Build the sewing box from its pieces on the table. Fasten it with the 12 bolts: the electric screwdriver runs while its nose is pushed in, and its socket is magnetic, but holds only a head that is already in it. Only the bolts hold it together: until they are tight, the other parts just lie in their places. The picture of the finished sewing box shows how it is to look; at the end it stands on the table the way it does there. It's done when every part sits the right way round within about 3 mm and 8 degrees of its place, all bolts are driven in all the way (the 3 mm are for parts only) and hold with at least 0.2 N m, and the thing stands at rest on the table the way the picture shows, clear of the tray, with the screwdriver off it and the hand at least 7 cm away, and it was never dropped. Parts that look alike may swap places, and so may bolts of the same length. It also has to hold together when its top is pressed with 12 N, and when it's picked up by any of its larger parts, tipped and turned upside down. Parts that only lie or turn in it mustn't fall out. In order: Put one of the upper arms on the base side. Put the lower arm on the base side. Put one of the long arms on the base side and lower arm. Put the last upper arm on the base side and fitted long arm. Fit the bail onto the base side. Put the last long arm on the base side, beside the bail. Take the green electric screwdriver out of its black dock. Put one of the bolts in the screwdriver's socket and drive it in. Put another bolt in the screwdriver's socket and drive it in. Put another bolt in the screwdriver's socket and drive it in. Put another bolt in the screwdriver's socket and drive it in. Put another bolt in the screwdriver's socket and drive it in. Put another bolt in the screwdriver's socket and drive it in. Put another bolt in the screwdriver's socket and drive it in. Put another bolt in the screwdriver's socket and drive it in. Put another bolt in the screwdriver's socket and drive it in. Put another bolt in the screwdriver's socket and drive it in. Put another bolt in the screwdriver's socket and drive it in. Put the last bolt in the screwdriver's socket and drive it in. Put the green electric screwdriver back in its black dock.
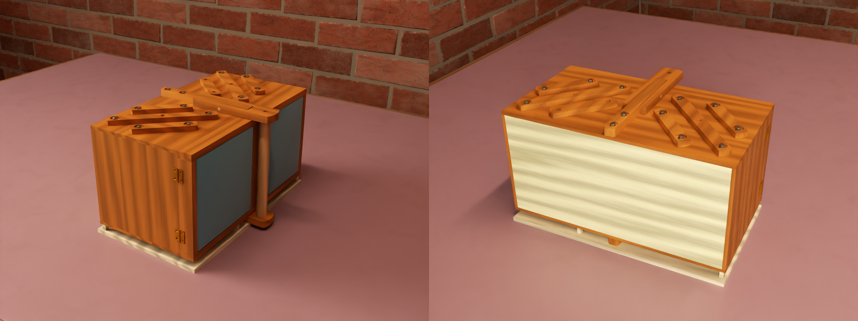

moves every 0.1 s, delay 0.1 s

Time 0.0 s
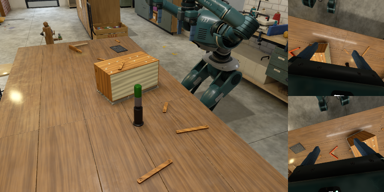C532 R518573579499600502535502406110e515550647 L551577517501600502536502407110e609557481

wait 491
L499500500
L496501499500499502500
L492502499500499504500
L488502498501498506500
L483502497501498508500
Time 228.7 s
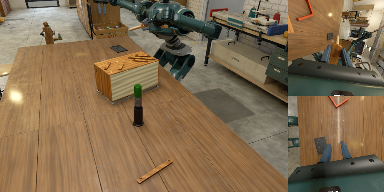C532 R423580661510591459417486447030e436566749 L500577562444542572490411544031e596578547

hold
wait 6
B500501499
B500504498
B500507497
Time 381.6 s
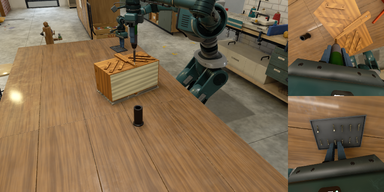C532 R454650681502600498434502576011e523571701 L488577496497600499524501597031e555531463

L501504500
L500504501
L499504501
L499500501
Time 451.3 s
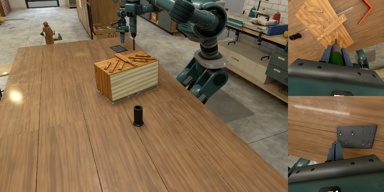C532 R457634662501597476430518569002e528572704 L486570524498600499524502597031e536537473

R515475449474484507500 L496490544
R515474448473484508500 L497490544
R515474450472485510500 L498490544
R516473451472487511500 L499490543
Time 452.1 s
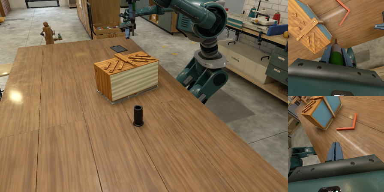C532 R471610617504553415404525512002e534578707 L483561562498600499524502597031e520527501

R515471455478495513500 L497489543
R514473458481497511500 L498489541
R512477464485498509500 L499492534
R510483472490499507500 L499495524
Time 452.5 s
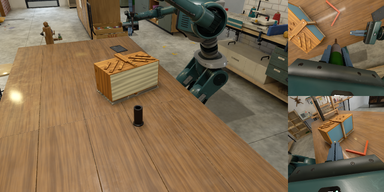C532 R477597597504524403400508498002e532585704 L482557581498600499524502597031e517523519

R508489481494499504500 L498496514
R505493489 L499497508
R502498496499500500500
hold
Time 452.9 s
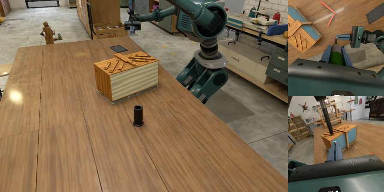C532 R480591588504514401400501496002e530589701 L481555588498600499524502597031e517522527

R500500500
hold
hold
hold
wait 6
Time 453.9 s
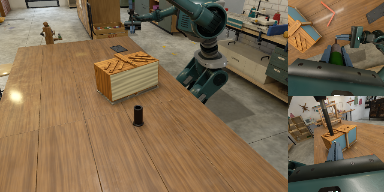C532 R480591588504513401400501496002e530589701 L482555589498600499524502597031e517522527

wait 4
L499503500
L499508500
L499511500
L500512501
L500511501
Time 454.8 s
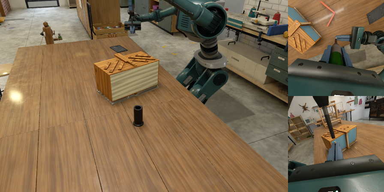C532 R480591588504513401400501496002e530589701 L481559589497600499524502597031e516524526

L500508500
L500506500
L500506500
L500506500
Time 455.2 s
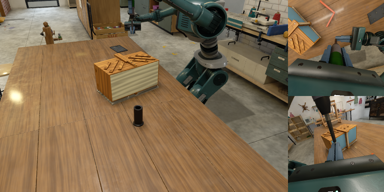C532 R480592588504514401400501496002e530589701 L481562589498600499524501597031e516525525

hold
hold
L500504500
L500505500
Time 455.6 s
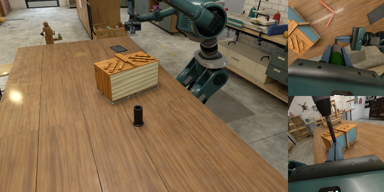C532 R480592588504514401400501496001e530589701 L481563589497600500524501597031e516526525

hold
L500502500
L500499500
L500498500
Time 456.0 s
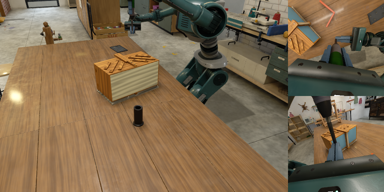C532 R480592588504514401400501497002e530589701 L481563589498600499524501597031e516526525

hold
hold
hold
hold
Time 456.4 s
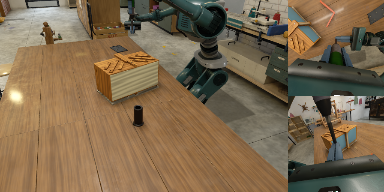C532 R480591588504514401400501497001e530589701 L481562589498600499524501597031e516525525

hold
hold
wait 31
R500499500499500500514
R500499500499500500507
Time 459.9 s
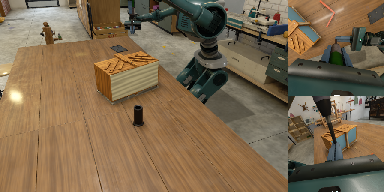C532 R480591588504514401400501496001e530589701 L481562589498600499524501597031e516525525

hold
hold
R500499500500500500504
R500501500 L500498500
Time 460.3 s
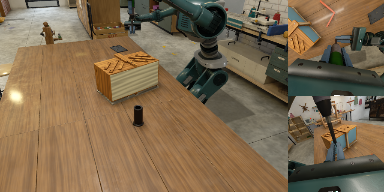C532 R480591588504513401400501496007e530589701 L481562589498600499524502597031e516525525

R501504500 L500494500
R501507500 L500488500
R500506501 L500483500
R499504507 L500479497
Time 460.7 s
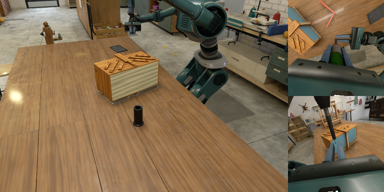C532 R481593588504513401400501496011e530590701 L481559589498600499524502597031e516524526

R500502513 L501479493e508487499
R499501520 L504487484e510486486
R498500527 L507497474
R493507532505500498500 L509505467
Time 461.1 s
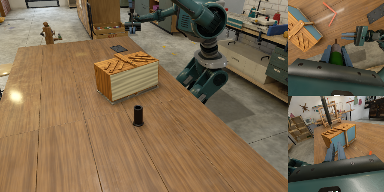C532 R480594597503513401400501497011e535588704 L483553582497600499524502597031e520519521

R487515534510501495500 L509507465
R482521536514502491500 L509507465
R480525538517503489500 L509508465
R479527540521504488500 L510508465
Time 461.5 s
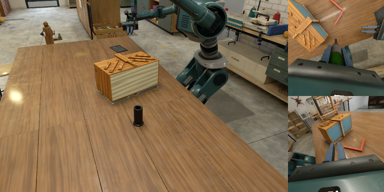C532 R474601610503529404401511500011e537584707 L486556569497600499524501597031e521521508

R478528542524506487500 L511507464e514504466
R479528542525508487500e490485499 L511506465
R479529543526510487500 L510506465
R479528545527511488500 L509507464
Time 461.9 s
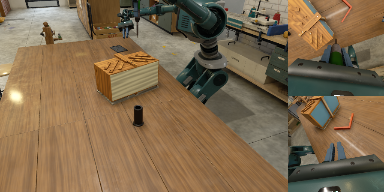C532 R464614629503560420405528517011e533578707 L491560553497600499524501597031e527523493

R479527545528512489500 L508507464
R479525544528514490500 L509506465
R479524544527515492500 L510506465
R479524544526514494500 L510506465
